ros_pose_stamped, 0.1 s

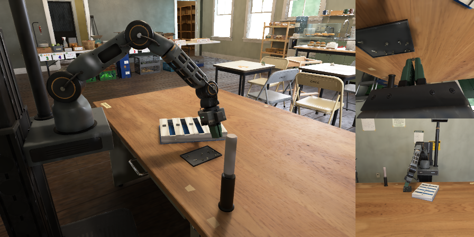R 587 -183 82, 8 -36 -93, 98 19 1, 6. Base. Camera 103 -921 514, 36 85 -38, 92 -39 -2
pose: {position: {x: 0.5866, y: -0.1830, z: 0.0823}, orientation: {x: 0.626, y: 0.757, z: -0.118, w: 0.148}}
gripper: {position: 0.0060}
base: {forward: 0.0000, left: 0.0000, turn_left: 0.000}

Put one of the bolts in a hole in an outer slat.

pose: {position: {x: 0.6061, y: -0.1642, z: 0.0880}, orientation: {x: 0.678, y: 0.730, z: -0.051, w: 0.063}}
gripper: {position: 0.0000}
base: {forward: 0.0002, left: 0.0000, turn_left: 0.000}
